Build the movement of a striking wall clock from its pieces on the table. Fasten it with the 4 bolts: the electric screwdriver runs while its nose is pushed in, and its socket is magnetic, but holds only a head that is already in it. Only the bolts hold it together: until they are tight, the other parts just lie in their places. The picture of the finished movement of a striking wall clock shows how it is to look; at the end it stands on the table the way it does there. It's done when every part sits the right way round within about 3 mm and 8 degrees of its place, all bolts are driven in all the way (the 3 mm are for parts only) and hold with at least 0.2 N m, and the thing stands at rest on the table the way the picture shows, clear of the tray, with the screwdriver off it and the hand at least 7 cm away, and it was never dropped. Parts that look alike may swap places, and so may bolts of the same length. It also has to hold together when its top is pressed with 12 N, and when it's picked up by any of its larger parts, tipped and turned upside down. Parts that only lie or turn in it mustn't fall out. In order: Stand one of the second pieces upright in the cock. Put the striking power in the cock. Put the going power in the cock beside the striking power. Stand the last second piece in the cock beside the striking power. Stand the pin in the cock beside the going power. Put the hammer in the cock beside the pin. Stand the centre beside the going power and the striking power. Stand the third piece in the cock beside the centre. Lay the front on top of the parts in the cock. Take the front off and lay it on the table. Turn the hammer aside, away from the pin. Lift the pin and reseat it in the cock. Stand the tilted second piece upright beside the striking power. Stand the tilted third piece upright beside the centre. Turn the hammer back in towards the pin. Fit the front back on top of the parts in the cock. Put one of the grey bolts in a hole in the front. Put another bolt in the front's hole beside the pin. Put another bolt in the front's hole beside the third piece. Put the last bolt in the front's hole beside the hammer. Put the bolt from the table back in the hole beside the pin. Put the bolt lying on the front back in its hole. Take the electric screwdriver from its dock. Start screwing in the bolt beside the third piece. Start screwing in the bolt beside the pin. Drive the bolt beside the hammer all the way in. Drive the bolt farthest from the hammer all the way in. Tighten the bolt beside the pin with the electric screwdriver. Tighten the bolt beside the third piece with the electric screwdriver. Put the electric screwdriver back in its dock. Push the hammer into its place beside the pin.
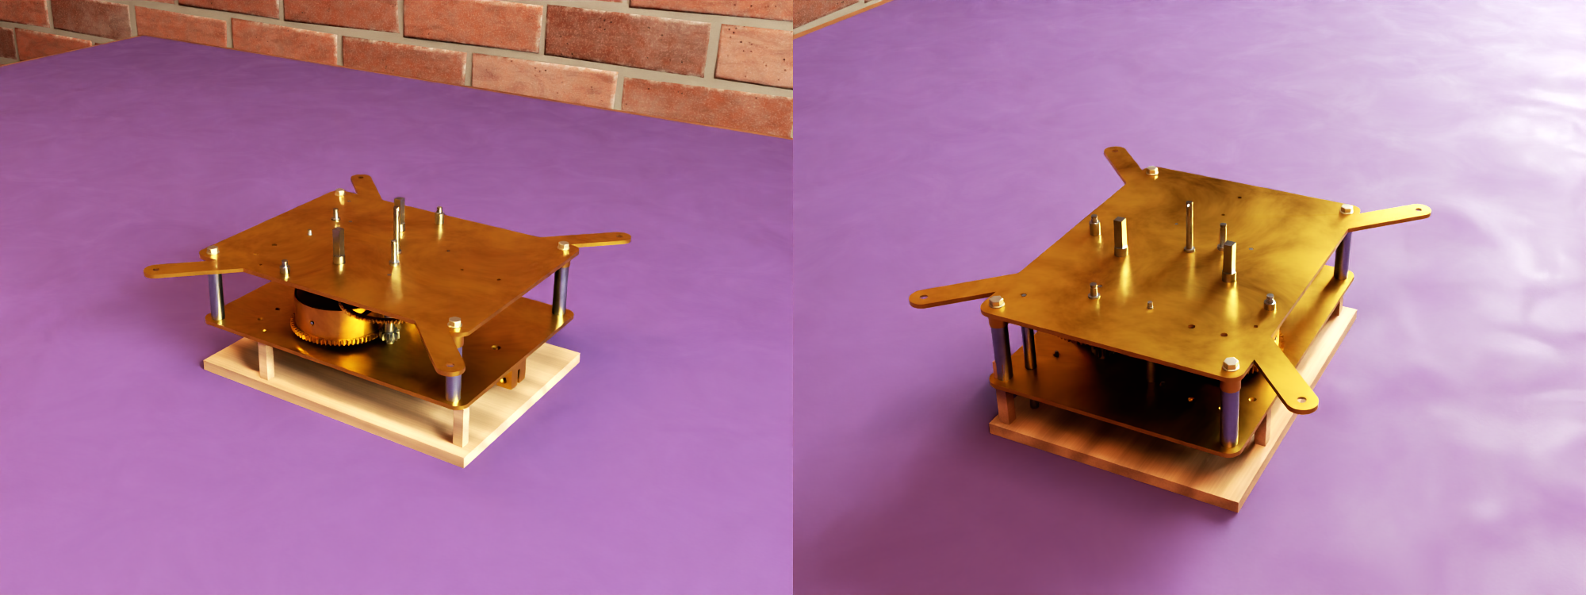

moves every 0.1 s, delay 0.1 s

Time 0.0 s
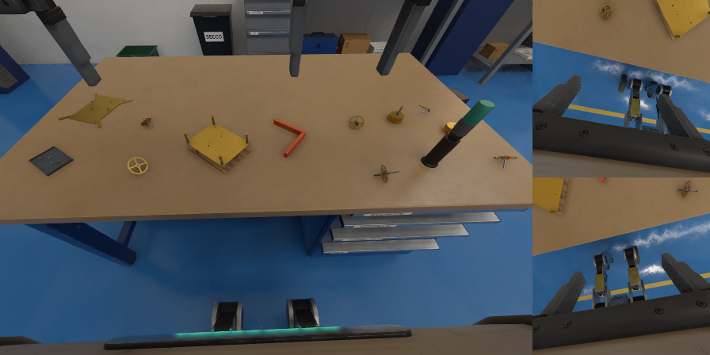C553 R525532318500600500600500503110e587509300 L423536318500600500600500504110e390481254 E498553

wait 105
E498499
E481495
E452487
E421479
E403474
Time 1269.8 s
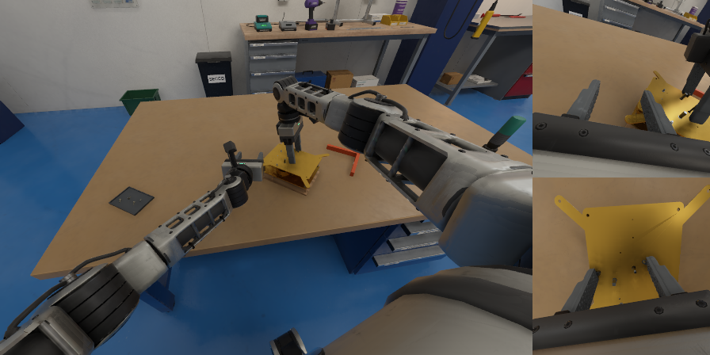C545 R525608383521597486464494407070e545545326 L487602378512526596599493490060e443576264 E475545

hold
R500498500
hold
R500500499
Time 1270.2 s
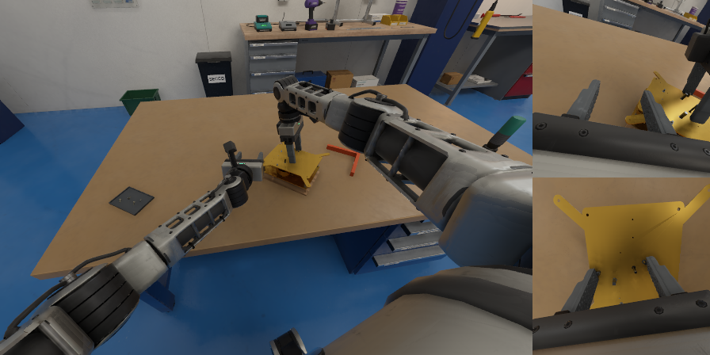C545 R526608383521597486464494407070e545545326 L487602378512526596599493490060e443576265 E475545

R500501499
R500501500
hold
hold
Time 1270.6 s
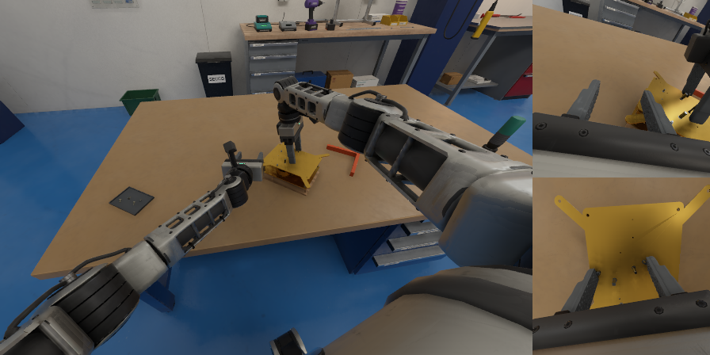C545 R526608383520597486464494407070e545545326 L487602378512526596599493490060e443576265 E475545

R500501499
hold
hold
hold
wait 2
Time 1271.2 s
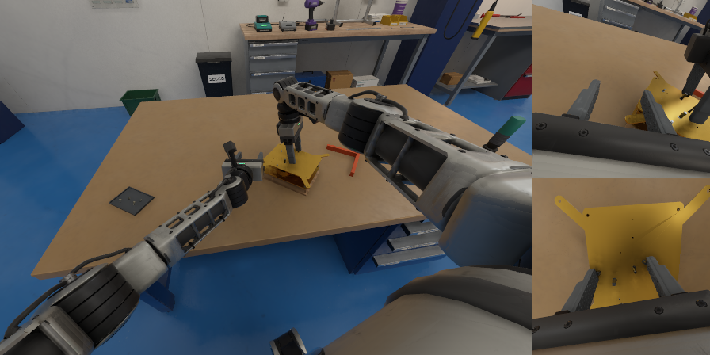C545 R526608383521597486464494407070e545545326 L487602378512526596599493490060e443576265 E475545

hold
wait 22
R500500500
R501499499
R501498499
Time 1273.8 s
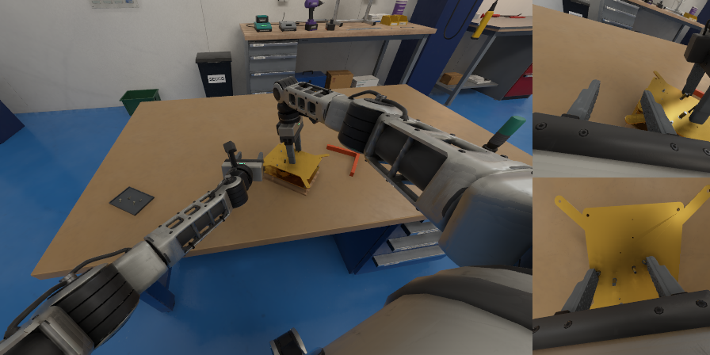C545 R526608383521597486464494407070e545545326 L487602378512526596599493490060e443576265 E475545

L500500500
R500497500
hold
R500498500
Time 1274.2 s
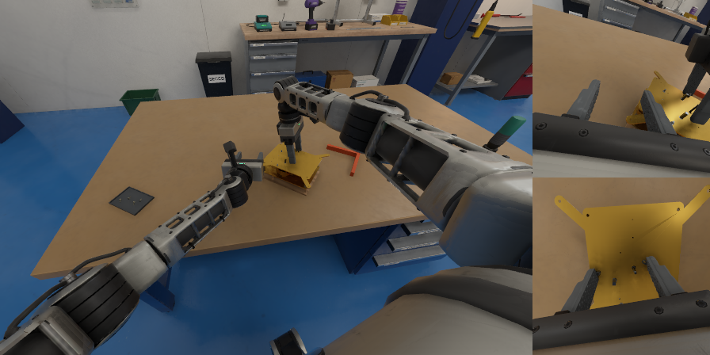C545 R526608383521597486464494407070e546545326 L487602378512526596599493490060e443576264 E475545

R500500500
R500501500
R500501500
R500501500
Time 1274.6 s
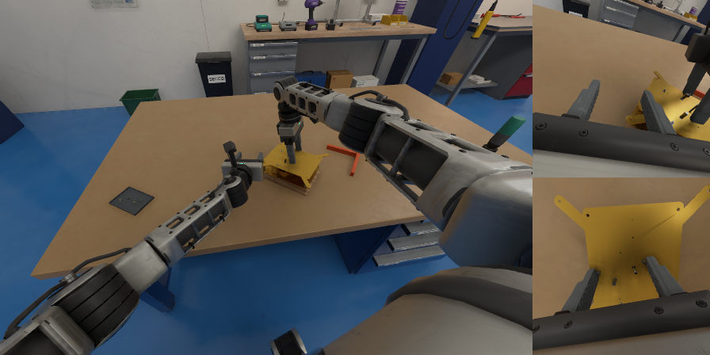C545 R526608383521597486464494407070e545545326 L487602378512526596599493490060e443576265 E475545

hold
hold
hold
hold
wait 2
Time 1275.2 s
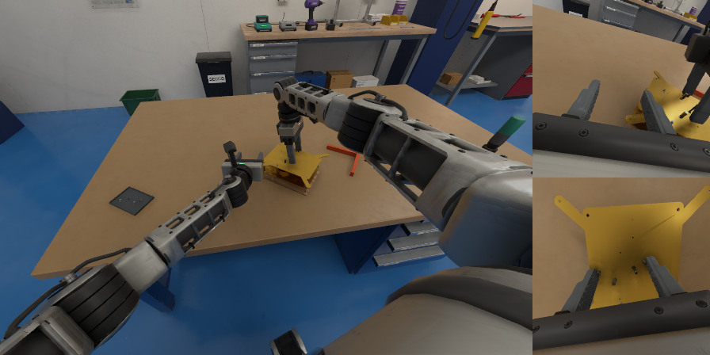C545 R526608383521597486464494407070e545545326 L487602378512526596599493490060e443576265 E475545

hold
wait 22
R499500499
R499498499
hold
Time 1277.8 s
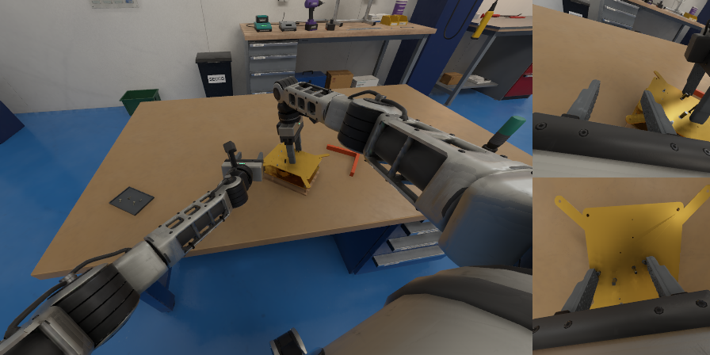C545 R526608383521597486464494407070e545545326 L487602378512526596599493490060e443576265 E475545

R499498500500500501500
hold
hold
R500499500
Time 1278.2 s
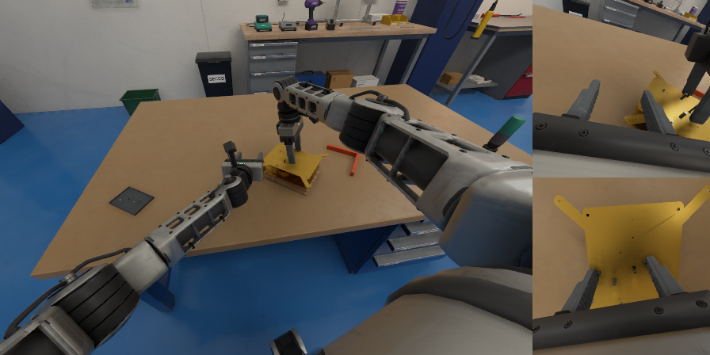C545 R525608383520597486464494407070e546545326 L487602378512526596599493490060e443576264 E475545

hold
R500500500
R500501500
hold
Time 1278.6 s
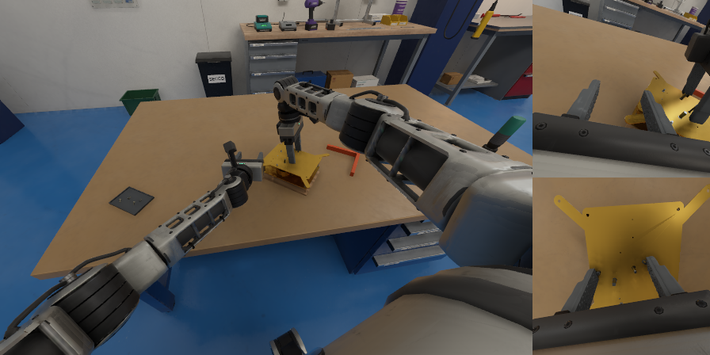C545 R525608383520597486464494407070e546545326 L487602378512526596599493490060e443576265 E475545

hold
hold
hold
hold
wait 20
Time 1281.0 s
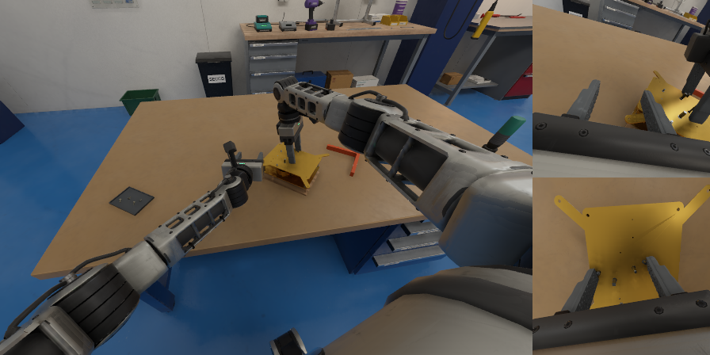C545 R525608383520597486464494407070e545545326 L487602378512526596599493490060e443576265 E475545

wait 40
R500500500
R500499500
R500498500
hold
hold
hold
hold
hold
R499499500
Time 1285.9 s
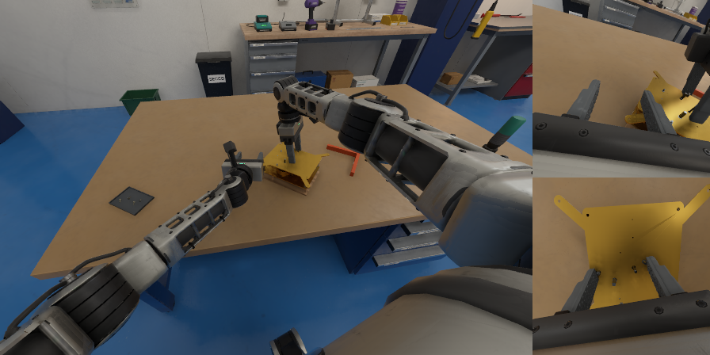C545 R525608383520597486464494407070e545545326 L487602378512526596599493490060e443576264 E475545

R499500500
hold
R500500500
hold
hold
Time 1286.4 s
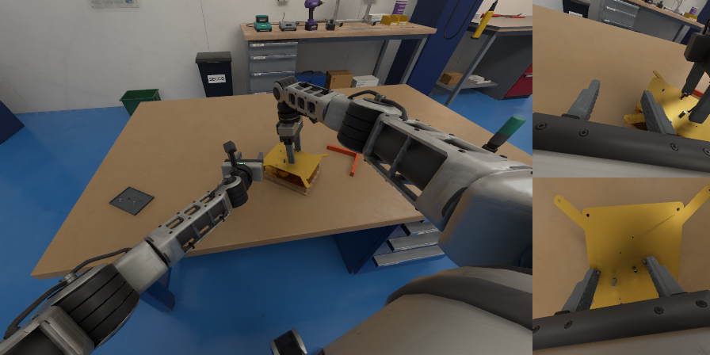C545 R525608383520597486464494407070e545545326 L487602378512526596599493490060e443576265 E475545

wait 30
R500499500
R500498500
R499498499
hold
hold
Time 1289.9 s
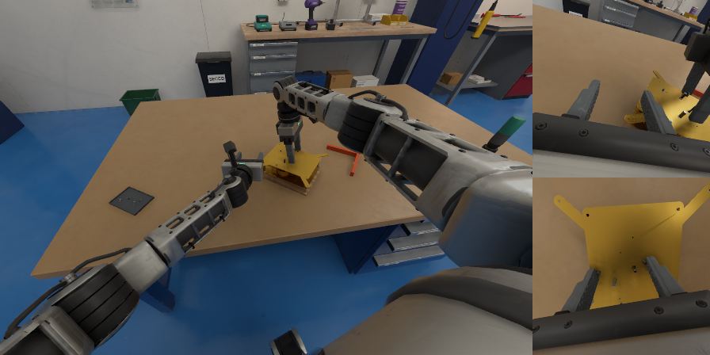C545 R525608383520597486464494407070e545545326 L487602378512526596599493490060e443576264 E475545

hold
R501499500
R501500500
R500500500
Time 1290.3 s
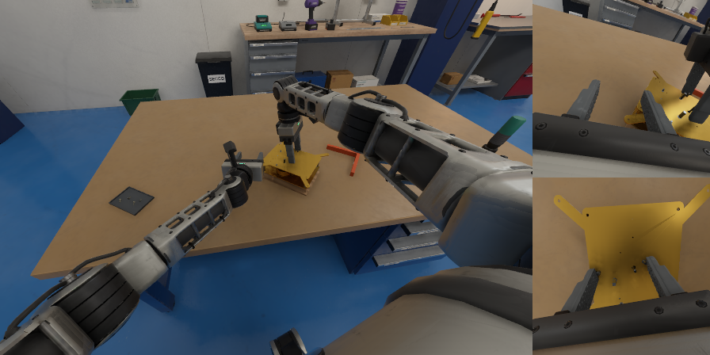C545 R525608383520597486464494407070e545545326 L487602378512526596599493490060e443576265 E475545

R500500500
hold
hold
hold
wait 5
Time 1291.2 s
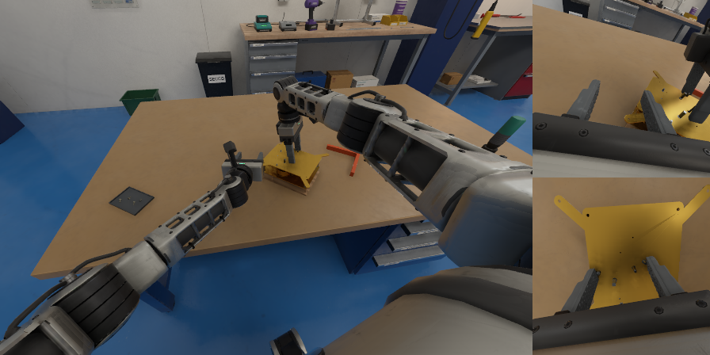C545 R525608383520597486464494407070e545545326 L487602378512526596599493490060e443576265 E475545

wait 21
R500499500
R500498499
hold
R500498499
hold
hold
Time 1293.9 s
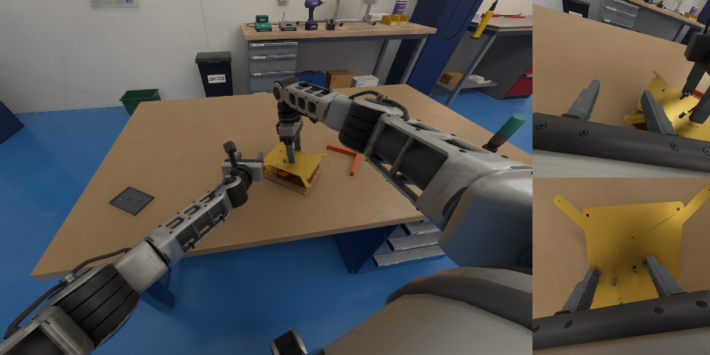C545 R525608383520597486464494407070e545545326 L487602378512526596599493490060e443576264 E475545

hold
R500499500
R500500500
R499501500
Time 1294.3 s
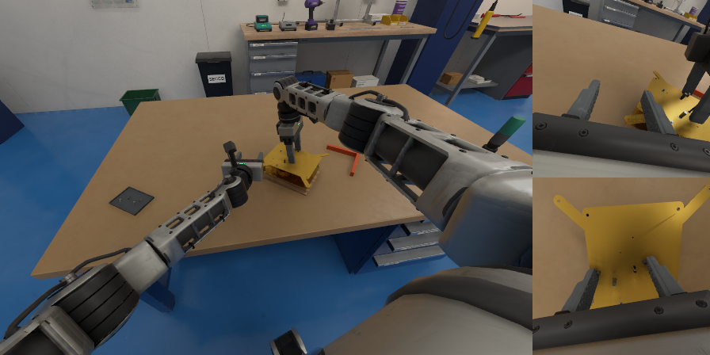C545 R525608383520597486464494407070e545545326 L487602378512526596599493490060e443576265 E475545

hold
hold
hold
hold
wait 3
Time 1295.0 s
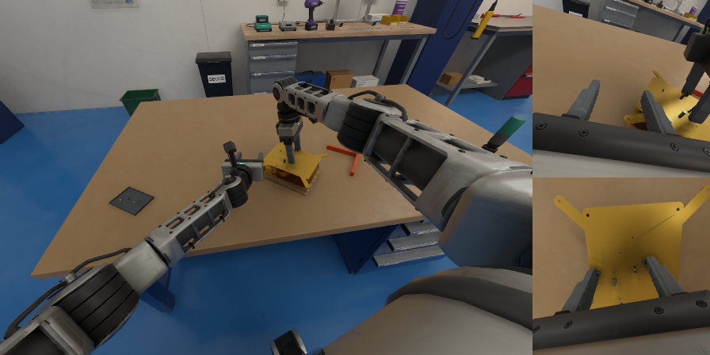C545 R525608383520597486464494407070e545545326 L487602378512526596599493490060e443576265 E475545

hold
hold
hold
hold
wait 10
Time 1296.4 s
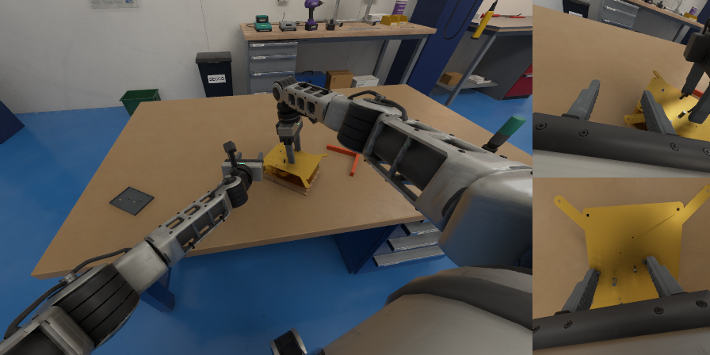C545 R525608383520597486464494407070e545545326 L487602378512526596599493490060e443576265 E475545

hold
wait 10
R500499499
R500498499
R501498500
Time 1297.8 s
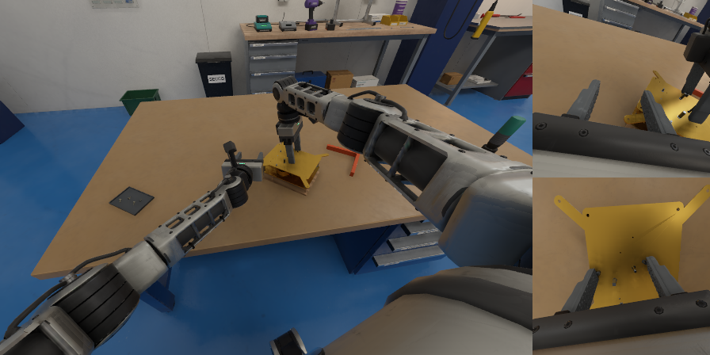C545 R525608383520597486464494407070e545545326 L487602378512526596599493490060e443576265 E475545

hold
hold
hold
hold
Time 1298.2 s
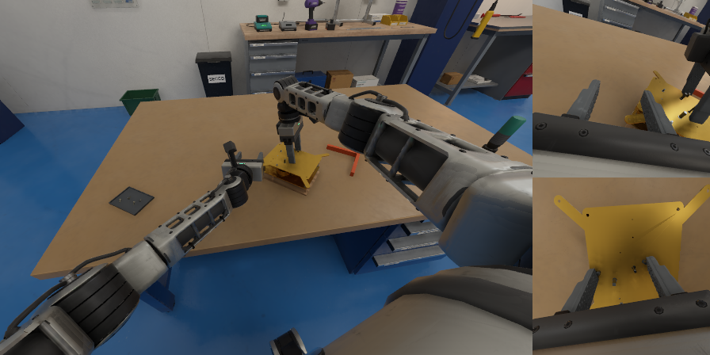C545 R525608383520597486464494407070e545545326 L487602378512526596599493490060e443576264 E475545

R500499500
R500500500
R500501500
hold
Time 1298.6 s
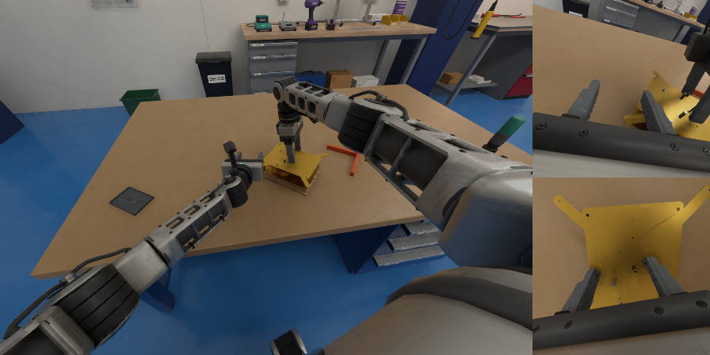C545 R525608383520597486464494407070e545545326 L487602378512526596599493490060e443576265 E475545

hold
hold
hold
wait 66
R500499499
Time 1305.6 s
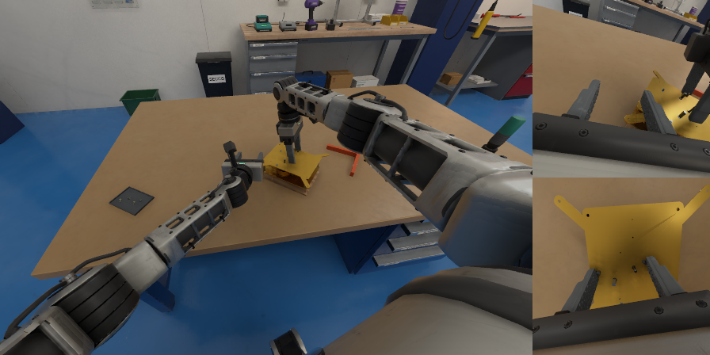C545 R525608383520597486464494407070e545545326 L487602378512526596599493490060e443576265 E475545

R500497499
hold
hold
R500498500500499500500
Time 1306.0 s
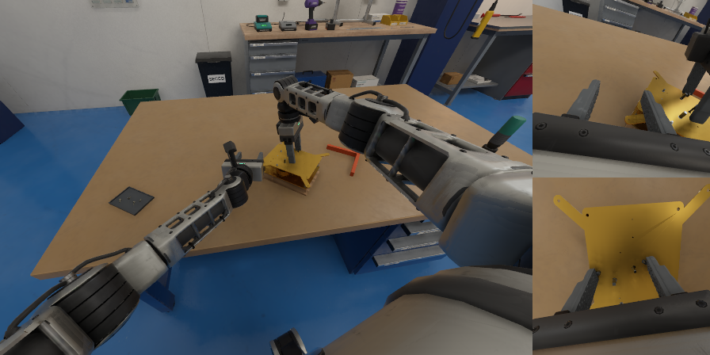C545 R525608383520597486464494407070e545545326 L487602378512526596599493490060e443576264 E475545

R500498501500498500500
hold
hold
R500499499
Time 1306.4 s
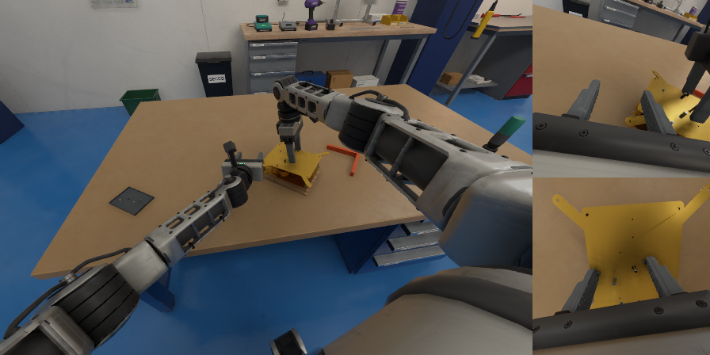C545 R525607383520597487466494406070e545545326 L487602378512526596599493490060e443576264 E475545

R500500499
R500501499
R500501499
hold
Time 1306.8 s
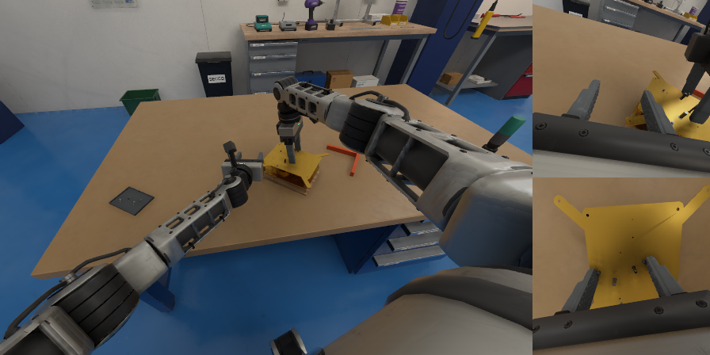C545 R525608383520597487466494406070e546545326 L487602378512526596599493490060e443576265 E475545

hold
hold
hold
hold
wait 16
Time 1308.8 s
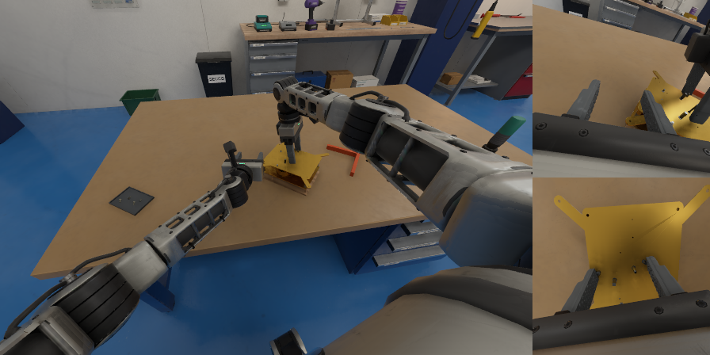C545 R525608383520597487466494406070e546545326 L487602378512526596599493490060e443576265 E475545

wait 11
R500498499
R501497500
hold
hold
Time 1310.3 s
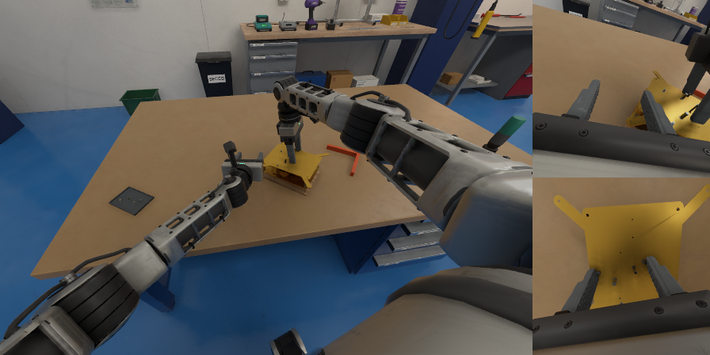C545 R526608383520597486466494406070e546545326 L487602378512526596599493490060e443576264 E475545

hold
R500499500
R500500500
R500501500
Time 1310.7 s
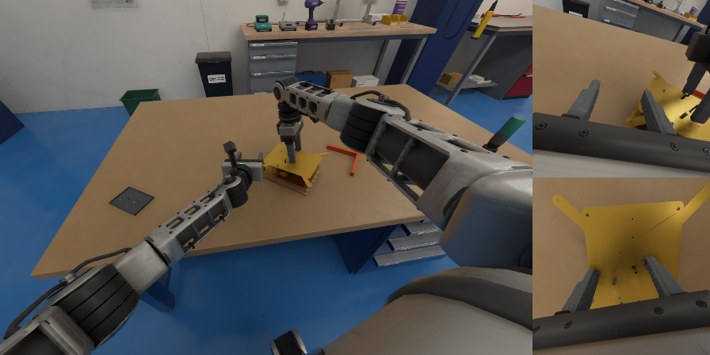C545 R526607383520597487466494406070e546545326 L487602378512526596599493490060e443576265 E475545

hold
hold
R500500499
hold
hold
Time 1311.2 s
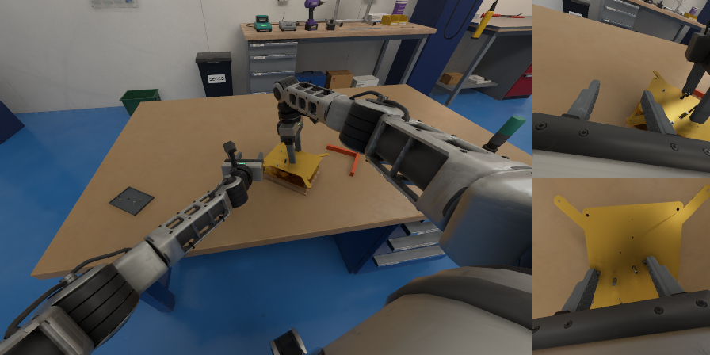C545 R526608383520597487466494406070e546545326 L487602378512526596599493490060e443576265 E475545

hold
hold
hold
hold
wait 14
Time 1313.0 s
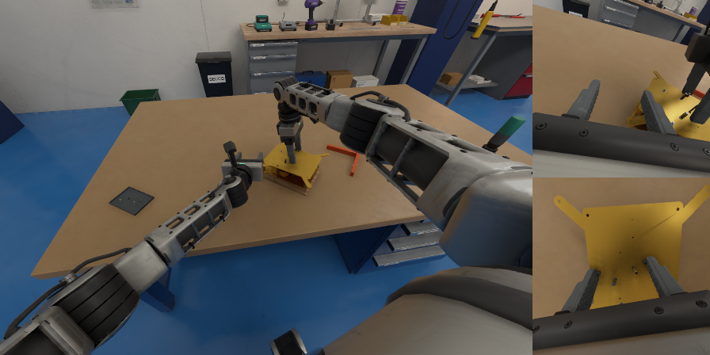C545 R526608383520597487466494406070e546545326 L487602378512526596599493490060e443576265 E475545

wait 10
R500499500
R500498500
hold
hold
hold
R500498499
hold
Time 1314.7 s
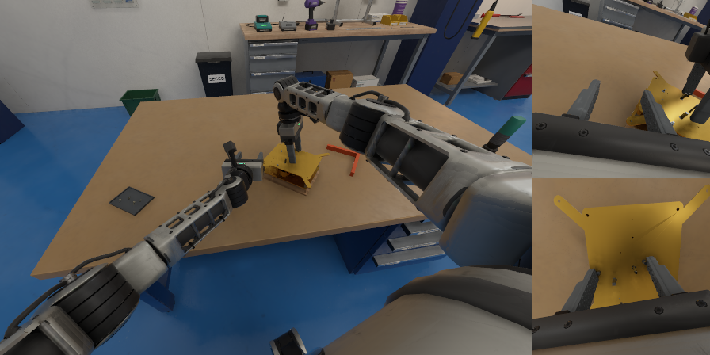C545 R526608383520597486466494406070e546545326 L487602378512526596599493490060e443576265 E475545

R500499499
R500500499
R500501499
hold
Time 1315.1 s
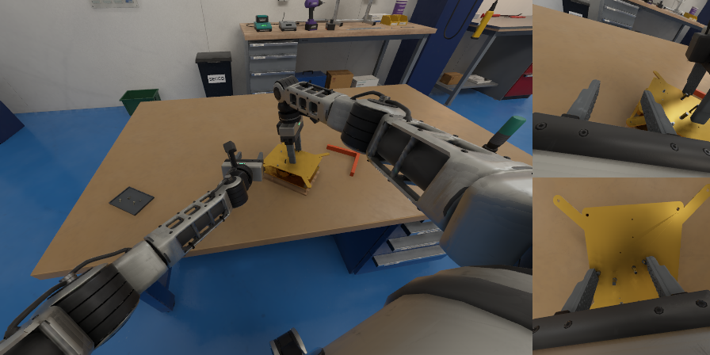C545 R526608383520597487466494406070e547545326 L487602378512526596599493490060e443576265 E475545

R500500500
hold
hold
hold
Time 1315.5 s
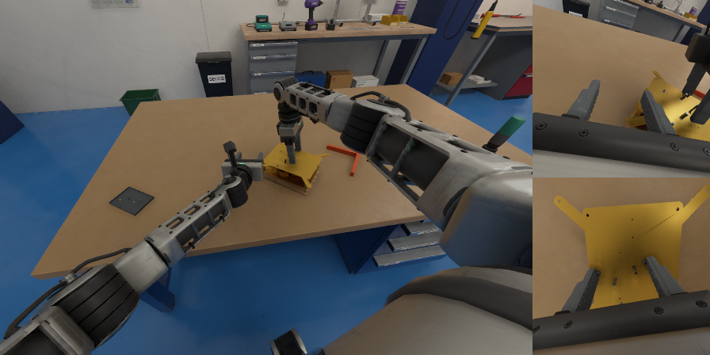C545 R526608383520597487466494406070e546545326 L487602378512526596599493490060e443576265 E475545

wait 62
R500499500
R500498500
R500498501
hold
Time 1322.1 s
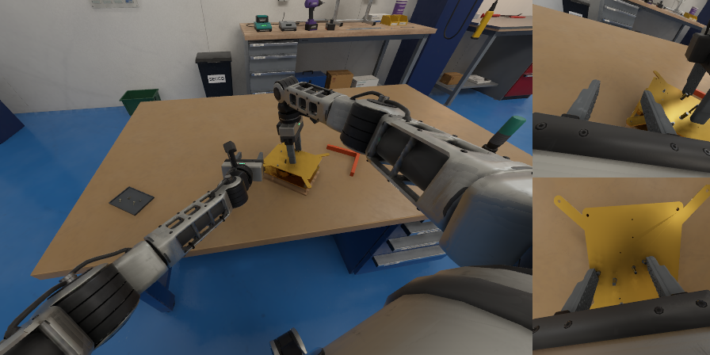C545 R526608383520597487466494406070e546545326 L487602378512526596599493490060e443576265 E475545

hold
hold
hold
hold
hold
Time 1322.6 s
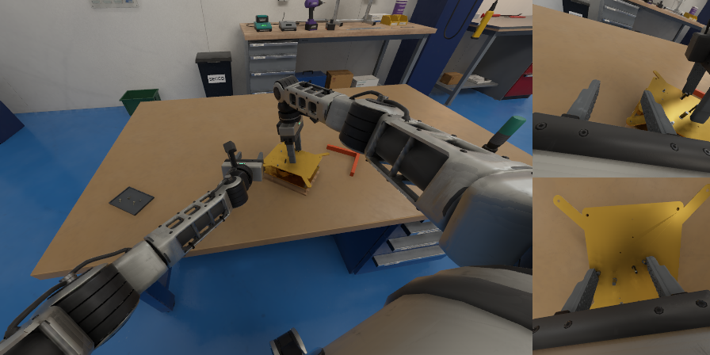C545 R526608383520597487466494406070e546545326 L487602378512526596599493490060e443576264 E475545

hold
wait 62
R499497500
R499496500
hold
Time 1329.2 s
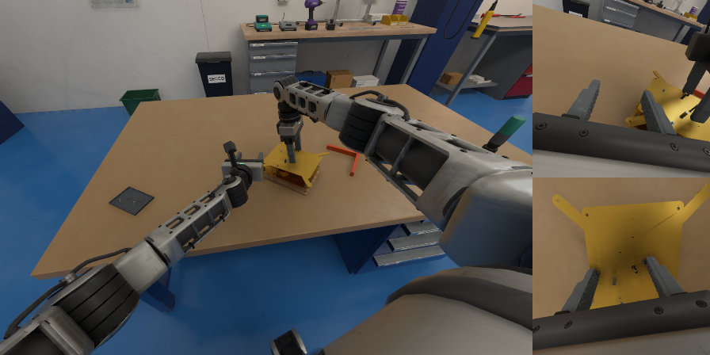C545 R526607383520597487466494406070e546545326 L487602378512526596599493490060e443576264 E475545

hold
hold
hold
hold
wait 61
